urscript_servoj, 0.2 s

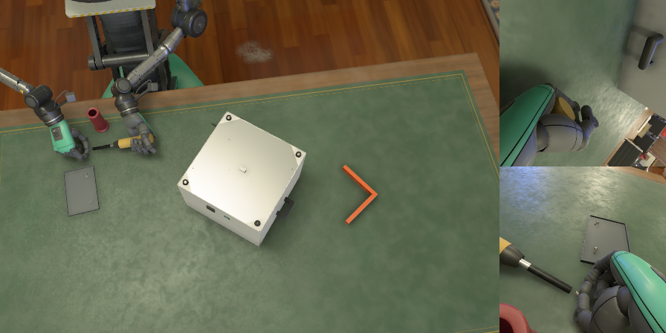R joints 44 59 -71 113 23 -40 84, 470 -130 -4, 3 41 -91, 100 -7 0, 0, tips 17 41 106, 19 53 107, 7 45 65, -11 42 59, -22 41 53. L joints 14 8 -44 98 132 65 45, 545 64 68, 99 0 16, -15 -35 92, 0, tips 36 -63 103, 19 -36 70, 5 -35 70, -9 -33 63, -22 -32 59. Torso joints 244. Base. Camera 1094 309 1296, -36 5 -93, 14 99 0
servoj([0.7610, 1.0292, -1.2346, 1.9772, 0.4050, -0.7047, 1.4686]) # right
rq_move(255) # right
set_thumb([0.017, 0.041, 0.106]) # right
set_index([0.019, 0.053, 0.107]) # right
set_middle([0.007, 0.045, 0.065]) # right
set_ring([-0.011, 0.042, 0.059]) # right
set_little([-0.022, 0.041, 0.053]) # right
servoj([0.2400, 0.1406, -0.7668, 1.7170, 2.3106, 1.1421, 0.7909]) # left
rq_move(255) # left
set_thumb([0.036, -0.063, 0.103]) # left
set_index([0.019, -0.036, 0.070]) # left
set_middle([0.005, -0.035, 0.070]) # left
set_ring([-0.009, -0.033, 0.063]) # left
set_little([-0.022, -0.032, 0.059]) # left
set_torso([0.244])
set_base([0.000, 0.000, 0.0000])

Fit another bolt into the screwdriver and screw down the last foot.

servoj([0.7599, 1.0288, -1.2349, 1.9770, 0.4034, -0.7044, 1.4696]) # right
set_thumb([0.018, 0.046, 0.103]) # right
set_index([0.020, 0.048, 0.104]) # right
set_ring([-0.010, 0.043, 0.057]) # right
set_little([-0.021, 0.042, 0.052]) # right
servoj([0.2401, 0.1398, -0.7653, 1.7200, 2.3164, 1.1447, 0.7856]) # left
set_thumb([0.035, -0.065, 0.102]) # left
set_index([0.020, -0.044, 0.057]) # left
set_middle([0.005, -0.045, 0.061]) # left
set_ring([-0.010, -0.042, 0.055]) # left
set_little([-0.021, -0.040, 0.049]) # left
set_base([0.000, 0.000, 0.0001])
